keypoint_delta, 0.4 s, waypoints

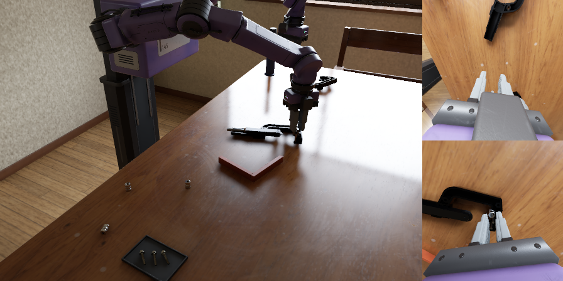R 266 560 979, 0 100 -1, 96 0 27, 18. L 279 433 1245, 0 100 0, 71 0 -71, 30. Camera 600, -1 53 85, 100 1 0

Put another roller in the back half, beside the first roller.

R500379501 L500500500499499500499499500
